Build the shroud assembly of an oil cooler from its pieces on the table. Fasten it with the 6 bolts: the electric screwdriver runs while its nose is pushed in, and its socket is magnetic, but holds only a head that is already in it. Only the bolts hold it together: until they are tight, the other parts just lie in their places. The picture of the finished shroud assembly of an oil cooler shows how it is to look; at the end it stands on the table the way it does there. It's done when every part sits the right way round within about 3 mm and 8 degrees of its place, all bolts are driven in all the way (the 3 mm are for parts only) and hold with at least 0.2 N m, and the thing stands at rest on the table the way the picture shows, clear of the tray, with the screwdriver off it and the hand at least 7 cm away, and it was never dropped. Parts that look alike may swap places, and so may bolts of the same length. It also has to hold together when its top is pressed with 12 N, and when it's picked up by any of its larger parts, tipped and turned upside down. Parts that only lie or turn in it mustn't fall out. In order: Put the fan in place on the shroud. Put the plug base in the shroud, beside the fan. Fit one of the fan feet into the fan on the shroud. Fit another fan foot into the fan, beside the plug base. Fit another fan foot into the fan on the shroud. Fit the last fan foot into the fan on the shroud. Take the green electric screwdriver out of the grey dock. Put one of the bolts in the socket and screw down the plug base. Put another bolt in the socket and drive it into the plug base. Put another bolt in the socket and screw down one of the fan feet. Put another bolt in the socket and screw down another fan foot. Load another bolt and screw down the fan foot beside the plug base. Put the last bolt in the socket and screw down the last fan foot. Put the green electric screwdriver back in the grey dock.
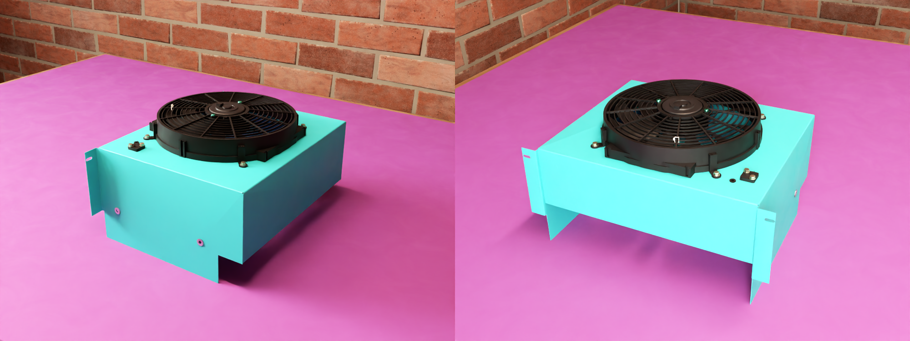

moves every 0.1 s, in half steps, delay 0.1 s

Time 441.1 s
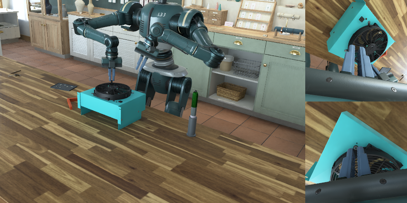C523 R450652682500600501599500515007e396588735 L487620633463593505408463511007e577598628

hold
hold
hold
hold
hold
hold
hold
hold
hold
hold
hold
hold
hold
hold
hold
hold
hold
hold
hold
hold
hold
hold
hold
R500502500
hold
hold
R500502500
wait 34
R500502500499500498500
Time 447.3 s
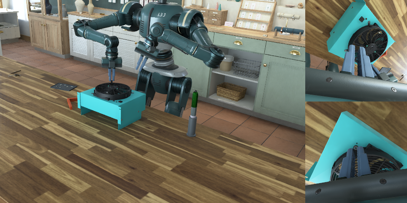C523 R450652682500600500599500515007e397591736 L487620633463593505408463511007e577598628

R500504500497500499500
R501502497
hold
R504502498
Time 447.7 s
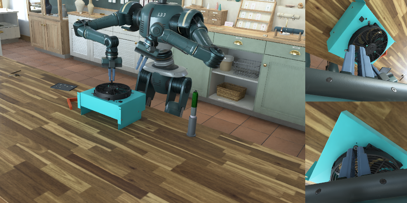C523 R450652682500600499599500515007e397591736 L487620633463593505408463511007e577598628

hold
R503502501
hold
R501502502
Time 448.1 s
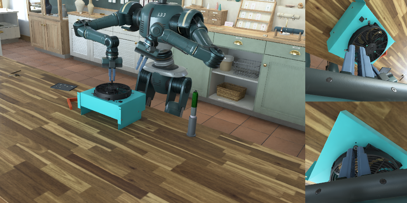C523 R450652681500600499599500515007e397591736 L487620633463593505408463511007e577598628

R499502503
hold
hold
R498500501
